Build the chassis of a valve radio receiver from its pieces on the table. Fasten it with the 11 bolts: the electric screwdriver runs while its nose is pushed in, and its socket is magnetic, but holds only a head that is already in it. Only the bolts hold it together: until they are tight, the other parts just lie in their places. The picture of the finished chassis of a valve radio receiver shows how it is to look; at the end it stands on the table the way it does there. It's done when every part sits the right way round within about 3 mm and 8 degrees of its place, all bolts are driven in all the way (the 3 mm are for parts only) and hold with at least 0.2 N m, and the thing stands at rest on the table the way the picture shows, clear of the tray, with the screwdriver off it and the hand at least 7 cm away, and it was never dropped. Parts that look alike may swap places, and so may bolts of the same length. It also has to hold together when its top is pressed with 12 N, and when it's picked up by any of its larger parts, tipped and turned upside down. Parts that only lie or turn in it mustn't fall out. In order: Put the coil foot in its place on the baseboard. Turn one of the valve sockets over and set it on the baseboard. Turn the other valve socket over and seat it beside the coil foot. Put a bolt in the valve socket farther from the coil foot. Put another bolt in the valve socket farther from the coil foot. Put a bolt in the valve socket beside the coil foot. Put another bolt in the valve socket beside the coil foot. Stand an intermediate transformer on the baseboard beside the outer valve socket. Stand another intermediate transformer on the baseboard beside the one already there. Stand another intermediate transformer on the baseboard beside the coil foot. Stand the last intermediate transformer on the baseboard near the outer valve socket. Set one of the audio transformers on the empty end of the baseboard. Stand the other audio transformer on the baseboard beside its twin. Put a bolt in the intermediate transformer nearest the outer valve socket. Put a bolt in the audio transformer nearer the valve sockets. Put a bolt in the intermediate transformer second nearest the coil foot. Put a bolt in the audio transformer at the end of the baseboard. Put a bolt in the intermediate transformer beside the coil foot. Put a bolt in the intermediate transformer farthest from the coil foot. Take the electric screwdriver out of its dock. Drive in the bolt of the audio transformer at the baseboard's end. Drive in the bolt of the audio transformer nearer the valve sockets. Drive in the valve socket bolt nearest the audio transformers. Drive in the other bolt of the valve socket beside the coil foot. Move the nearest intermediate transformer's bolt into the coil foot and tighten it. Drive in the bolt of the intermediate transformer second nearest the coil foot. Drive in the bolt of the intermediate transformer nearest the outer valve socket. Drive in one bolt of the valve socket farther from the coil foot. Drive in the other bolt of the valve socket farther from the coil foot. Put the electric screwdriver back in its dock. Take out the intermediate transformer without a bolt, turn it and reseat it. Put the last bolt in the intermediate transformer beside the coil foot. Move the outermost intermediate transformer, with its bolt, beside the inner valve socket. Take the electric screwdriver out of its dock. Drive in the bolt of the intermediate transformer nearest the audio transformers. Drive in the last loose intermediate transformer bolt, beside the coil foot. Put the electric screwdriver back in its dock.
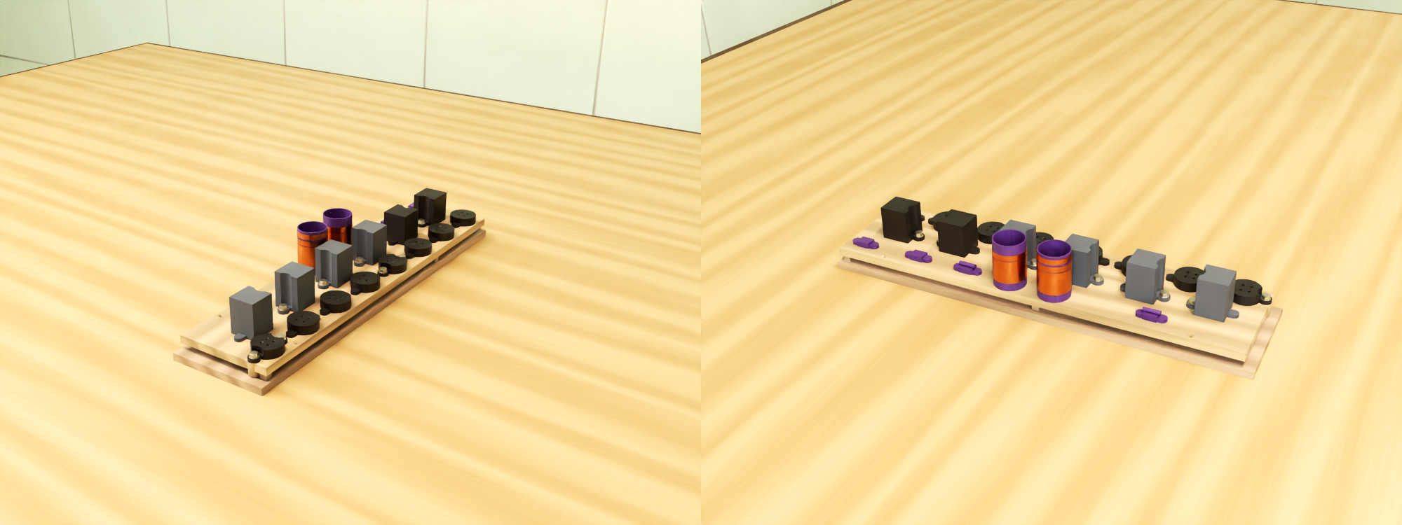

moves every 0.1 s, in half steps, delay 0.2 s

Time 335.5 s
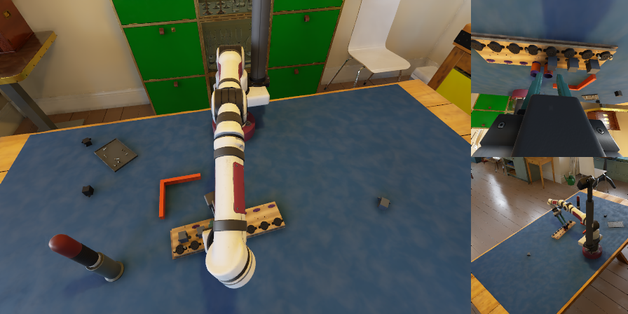C550 R489635312485581557403499476029

R606500475483520501500
R609504478483520501500
R610506482483520501500
R609510488483520501500
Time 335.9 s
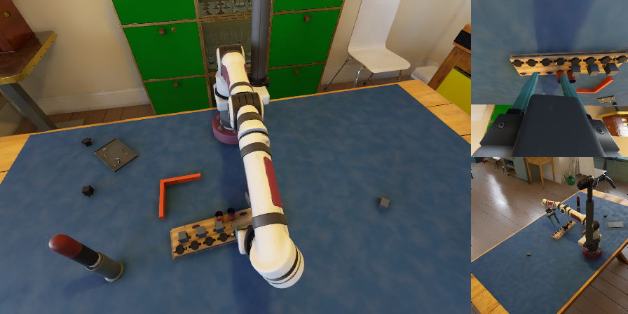C550 R509633306490586549401495489047

R609510493482520500500
R608508499483520498500
R606506503483520498500
R606508509482520500500
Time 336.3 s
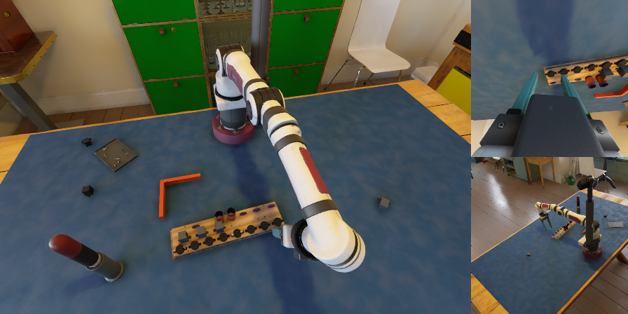C550 R532635304495592539400493504047

R605510514483518501500
R608508517484518500500
R609508522483518498500
R605510527483518498500
